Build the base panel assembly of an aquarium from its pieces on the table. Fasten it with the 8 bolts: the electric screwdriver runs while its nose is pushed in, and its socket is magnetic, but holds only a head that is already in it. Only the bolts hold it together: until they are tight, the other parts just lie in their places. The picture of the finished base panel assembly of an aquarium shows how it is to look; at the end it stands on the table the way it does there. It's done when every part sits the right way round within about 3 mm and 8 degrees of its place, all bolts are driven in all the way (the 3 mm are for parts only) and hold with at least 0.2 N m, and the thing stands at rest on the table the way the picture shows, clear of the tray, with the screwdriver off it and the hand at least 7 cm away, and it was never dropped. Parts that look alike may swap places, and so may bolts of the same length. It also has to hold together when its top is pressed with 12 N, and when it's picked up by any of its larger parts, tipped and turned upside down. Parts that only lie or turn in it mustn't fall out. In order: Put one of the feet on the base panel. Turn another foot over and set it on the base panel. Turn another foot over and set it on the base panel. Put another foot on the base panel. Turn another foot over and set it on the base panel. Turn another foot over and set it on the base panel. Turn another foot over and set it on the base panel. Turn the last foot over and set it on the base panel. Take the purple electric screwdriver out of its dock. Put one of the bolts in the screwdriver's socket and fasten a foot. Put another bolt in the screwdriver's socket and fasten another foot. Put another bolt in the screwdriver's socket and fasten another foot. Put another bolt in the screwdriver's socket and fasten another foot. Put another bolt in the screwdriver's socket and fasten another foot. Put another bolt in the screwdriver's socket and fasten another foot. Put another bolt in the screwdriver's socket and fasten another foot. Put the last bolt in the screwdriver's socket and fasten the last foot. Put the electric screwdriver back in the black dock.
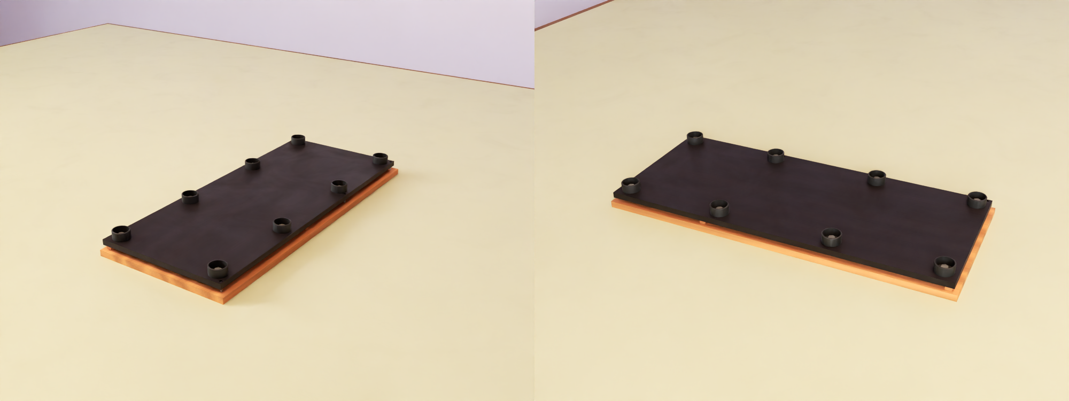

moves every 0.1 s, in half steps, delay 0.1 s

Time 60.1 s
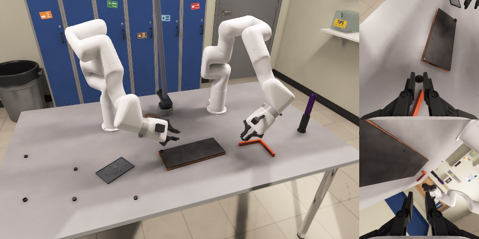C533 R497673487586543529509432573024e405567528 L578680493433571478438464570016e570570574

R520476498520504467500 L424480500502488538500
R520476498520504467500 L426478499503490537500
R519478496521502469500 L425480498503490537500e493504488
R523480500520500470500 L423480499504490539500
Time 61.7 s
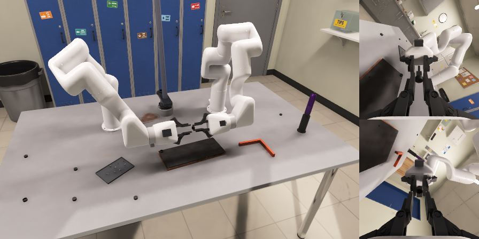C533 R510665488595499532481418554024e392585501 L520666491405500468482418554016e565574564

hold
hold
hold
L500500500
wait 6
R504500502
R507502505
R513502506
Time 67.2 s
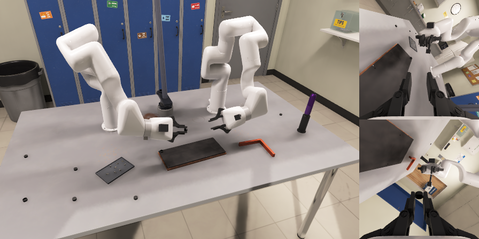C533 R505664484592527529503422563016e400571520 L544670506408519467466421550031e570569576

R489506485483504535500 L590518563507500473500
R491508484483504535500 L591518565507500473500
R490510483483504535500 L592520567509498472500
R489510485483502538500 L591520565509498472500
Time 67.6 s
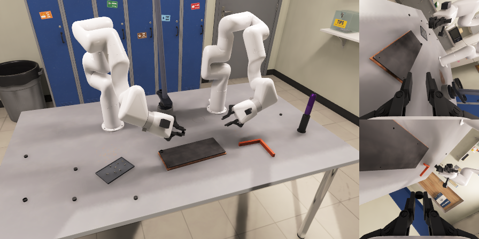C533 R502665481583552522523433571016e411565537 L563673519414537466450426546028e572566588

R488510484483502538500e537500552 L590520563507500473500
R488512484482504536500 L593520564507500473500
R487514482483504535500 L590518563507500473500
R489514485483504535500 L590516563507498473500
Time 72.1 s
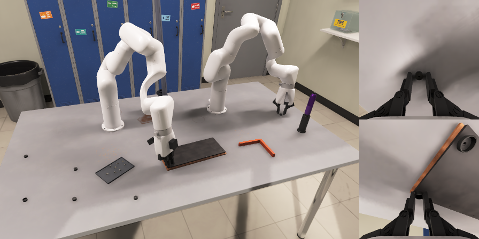C533 R490696465516598489559499580020e452580554 L664701591494598480404500529028e591572583

R500500500
hold
L500502500500500500482
R500500500500500500504
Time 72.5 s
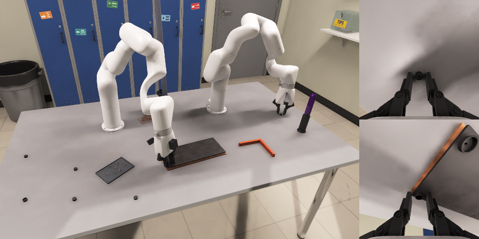C533 R490696465516598489559499581030e452580553 L664701591494598480404500529028e591572583

hold
hold
hold
hold
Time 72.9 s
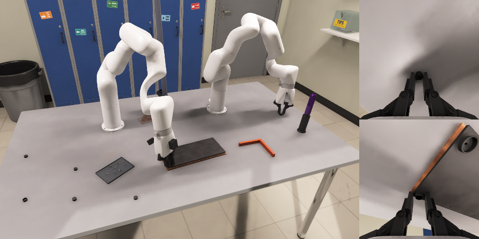C533 R490696465516598489559499581024e452580553 L665701591494598480404500529016e591572584

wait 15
L500502500
R500492500 L500496500
R501484502 L496488498
R502474503503500494500 L485476490498500504500
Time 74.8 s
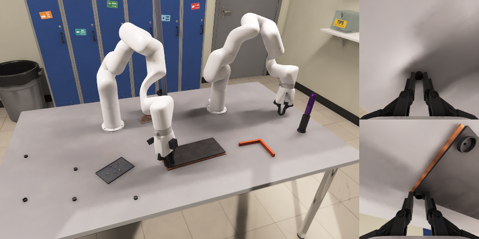C533 R490695465516598489559499581024e452580554 L664701591494598480404500528016e591572584

R504470507506498487500 L469470479498502508500
R507468508509498481500 L448470463497502515500
R512470516513498474500 L431474450497502523500
R511474519514498469500 L418478443495502526500
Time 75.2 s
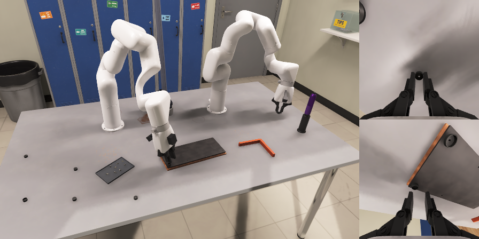C533 R491689467527596494558489581024e445575552 L656695585487597478405494529016e585568589

R514476520517496465500 L413478438493502527500
R512478521518496467500e459484473 L409480435493504527500
R513476518517498465500 L407480432494504529500
R514476520518498464500 L407478432494504529500
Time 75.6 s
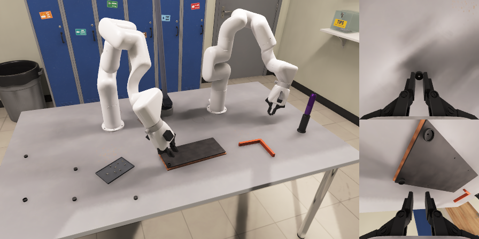C533 R494684471549587505550467580024e434569546 L638691572469591474408477531016e578565597

R514476520518496464500 L411478434494502529500
R514474520516496463500 L411480434493502527500
R511476519517496465500 L409480435493502527500
R511474519518496464500 L408478433491502528500
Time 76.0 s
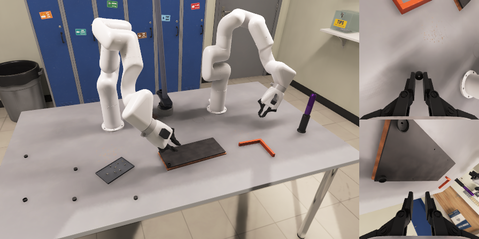C533 R496679475570570515538447576024e429568542 L619687559451583472414461534016e574565601

R512474521517496462500 L408478433492502530500
R512476521517498462500 L408478433494502529500
R511478519517498465500 L410478437493502527500
R511476519517496465500e536518479 L409478435491502528500
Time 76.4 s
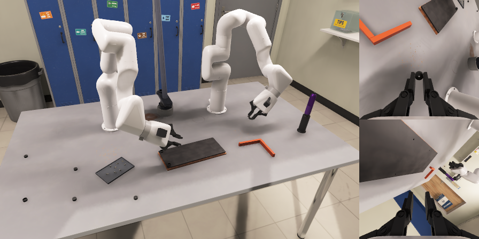C533 R499674479585548523520431569024e430569538 L600683545435570470424446537016e573564601

R510476517516496463500 L412478436493502527500
R509476520517496462500 L412480436493502527500
R509478520518496464500 L412482436493502527500
R515478521516496468500 L413482435493500527500
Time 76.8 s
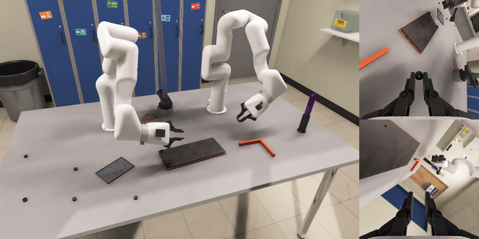C533 R501669482593522529499421562024e437572533 L581678532422555468437435542016e573565596

R521482520513498471500 L411480434493500527500
R527486519510498478500 L412480433491500528500
R531492517507498484500 L413480435491500528500
R530496515 L413480435493502527500
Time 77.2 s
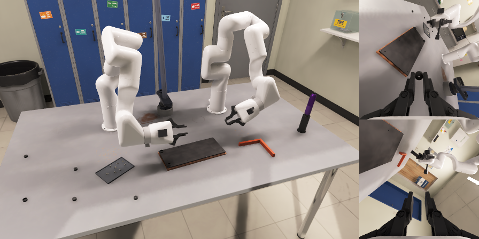C533 R506666486595502532484418555024e442577528 L562674518413537467451426546016e572566588

R522500510502500496500 L414480437493500527500
R512500505 L412480436493500527500e484518440
R504502502 L412478436493500527500
L411478434492502526500
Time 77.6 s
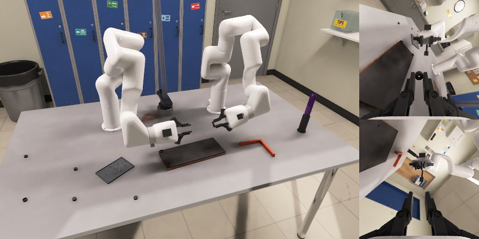C533 R510665488595499532481418554024e443578528 L543669505407518468467420550016e570569576

L416484440493500523500
L419488448495500519500
R500500500 L433492460498498513500
L450496474
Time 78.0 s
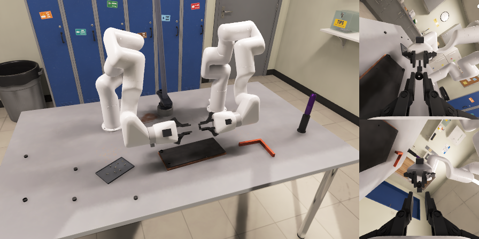C533 R510665488595499532481418554024e443578528 L526666494405502468480418553016e566573566

L468500484
L489502493
hold
hold
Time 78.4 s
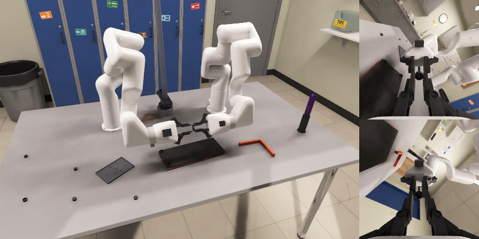C533 R510665488595499532481418554024e443578528 L520666491405501468481417553016e564574564

L500502500498500501500
hold
hold
hold
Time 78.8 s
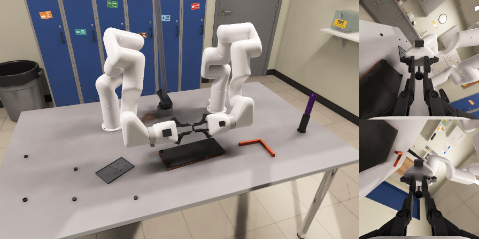C533 R510665488595499532481418554024e443578528 L520666491405500468482418554016e564575564

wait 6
R503500501
R505502501
R509502504
R512502505
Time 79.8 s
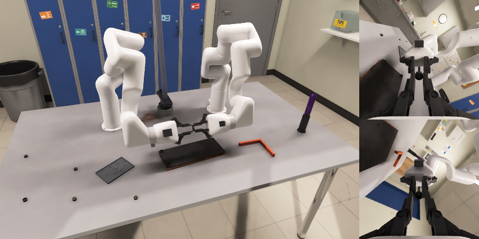C533 R511666488595499532481418554024e444578528 L520666491405500468482418554016e564575564

R512500505
R509500504e507502508
R505500501
hold
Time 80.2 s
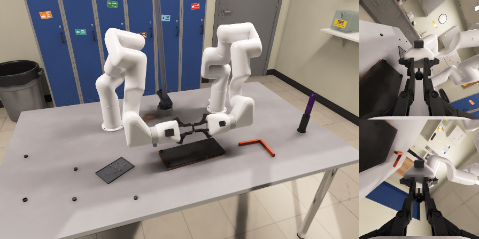C533 R513666489595499532481418554024e445578529 L520666491405500468482418554016e564575564

L500498500
R500500500500500500486
hold
hold
hold
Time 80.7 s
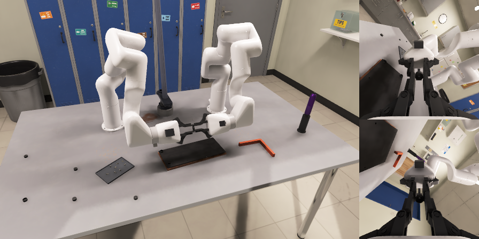C533 R513666489595499532481418554019e445578529 L520666491405500468482418554016e564574564

R500500500 L498500501
hold
hold
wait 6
L500500500500500500514
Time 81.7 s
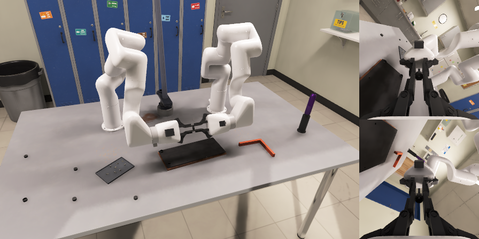C533 R513666489595499532481418554016e445578529 L520666491405500468482418554016e564574564

L500500500500500500510
hold
L500500500
hold
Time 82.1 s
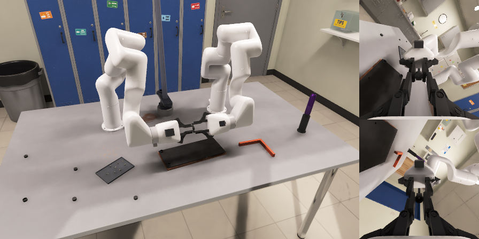C533 R513666489595499532481418554016e445578529 L520666491405500468482418554027e564574564

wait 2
R495500499 L505500501
R486500496 L514498504
R477502493499500503500 L528500509502500496500
R473504493498500508500 L540502514504500491500
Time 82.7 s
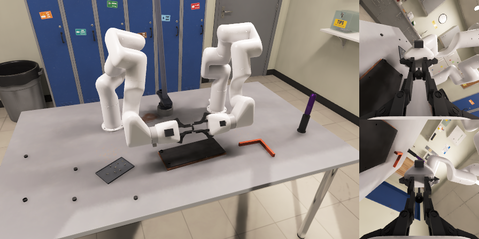C533 R512666488595499532481418554016e445578529 L521666491405500468482418554026e565574564

R474508495496498516500 L552506518506500483500
R479512500494498525500 L554506522506500475500
R487516505490496531500 L555508523510500469500
R491520508491498536500 L555510526512502465500
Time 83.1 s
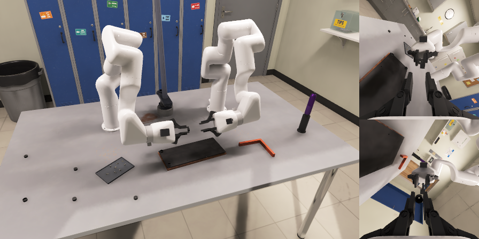C533 R507667488594510532489418556016e440575531 L531667495406512468472418551026e567571570

R496520509490498538500 L555510526514502464500
R496520509488498539500 L555512526513500462500
R496518509488496539500 L556510525512500461500
R496518509490498538500 L554508524513500462500
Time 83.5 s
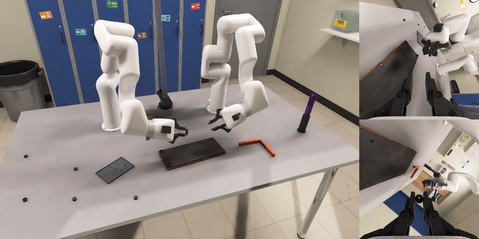C533 R505671490588535533509421561016e431569537 L543669500412537470453424544026e567566583

R497518511490498538500 L556508525515500461500
R496518509489498537500 L553510527515502461500
R496518509489496537500 L554508524512502461500
R496518509490496538500 L554510524513500462500
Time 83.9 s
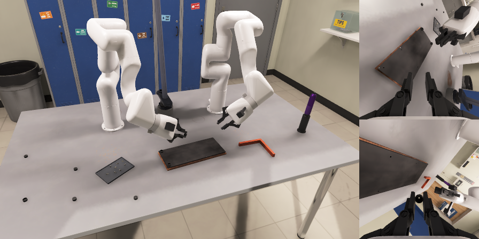C533 R504675492574559531528430566016e423566541 L555671506425561474434435538026e568564596

R496518509490496538500 L555510526515500461500
R495518507490498538500 L556508525515502461500
R494518510490496538500 L556508528515502461500
R494518510489496537500 L556510528513500462500
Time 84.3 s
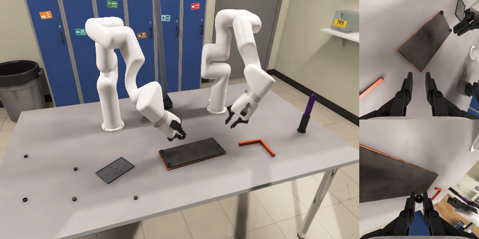C533 R503679493555579528543444571016e421566542 L566672511444581481419452533026e567564604

R493518508489496537500e523504516 L555510526513500462500
R493520508490498538500 L555510526513500462500
R495516507492498537500 L555508526513502462500
R493518508492496537500 L555510526515502461500
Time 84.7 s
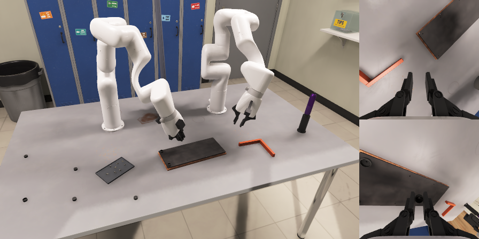C533 R502682495531592523553463576016e425566545 L578674516468594488408472529026e566564610

R493518508492496537500 L554508524514500464500
R493518511490496538500 L550508522513500467500
R493518508491498536500 L538506517510500473500
R492522507491498533500 L525504511508502482500
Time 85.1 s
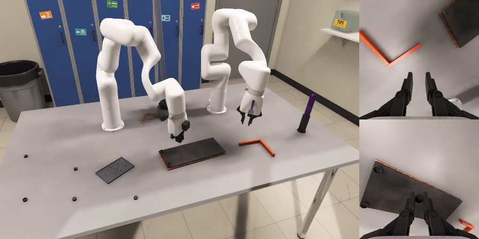C533 R501686497505598518559483579016e434569550 L589675521491600496404493528026e563564611

R494528506495498526500 L514502508506500490500
R496532505497498518500 L505502501501500495500
R497530502497498511500 L500502500
R500524500
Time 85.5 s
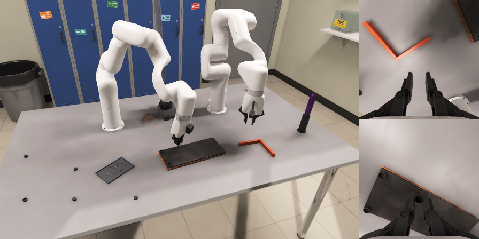C533 R500691499486598513560498580016e445575554 L593676523500600499404501528026e563564611

R500514500501500502500
hold
R500500500
hold
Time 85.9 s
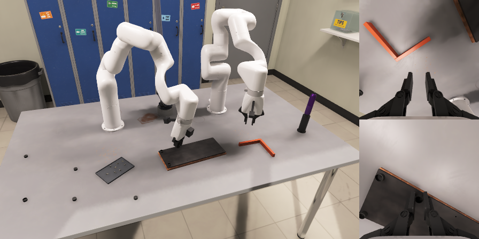C533 R500694499483598513559499580016e448577554 L593676523501600499404501528026e562564611

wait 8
R500502500
R500504500
R501508502
R503508501
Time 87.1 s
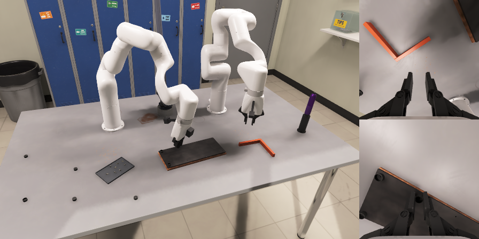C533 R500695499483598513559499580016e448577554 L593676523501600499404501528026e562564611

R500508500500500500514
R499504498499500498508
hold
hold
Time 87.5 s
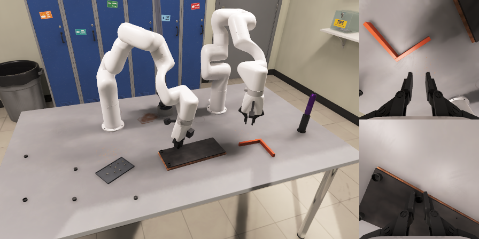C533 R500696499484598513559499580020e449577554 L593676523501600499404501528026e562564611

hold
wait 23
R500494500
R500486500500500500504
R489480493
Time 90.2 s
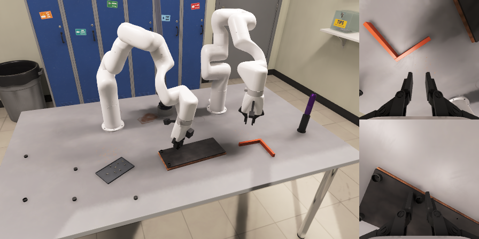C533 R500696499484598513559499580024e448577554 L593676523501600499404501528026e562564611

R473476486500502500500e477486500
R448480470498506501500
R432486463497508499500
R411494450497510499500
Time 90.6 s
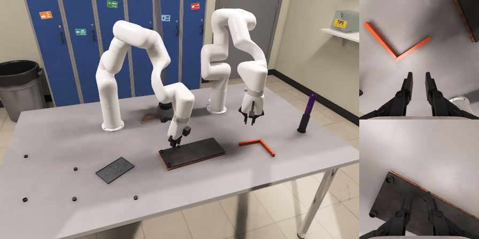C533 R495691496485598512561499580028e444574554 L593676523501600499404501528026e562564611

R408498449496508498500
R402500446496508498500e456480480
R400502447496510498500
R402500446496510498500
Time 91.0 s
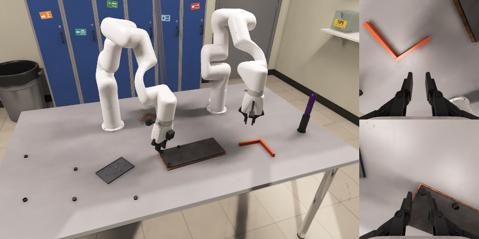C533 R476691486487598511566500575028e434569549 L593676523501600499404501528026e562564611

R402502446497510499500
R402500444496510498500
R401502445495510499500e477494484
R402502446495508499500
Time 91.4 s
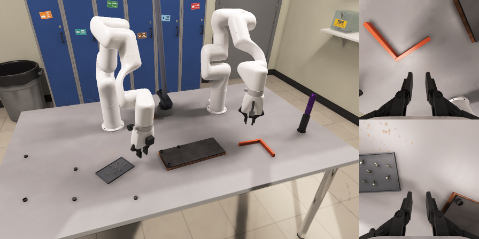C533 R455691474489599510571501570028e425566544 L593676523501600499404501528026e562564611

R401502445497508499500
R401500445497510499500
R405500444496510498500
R399500446496510498500
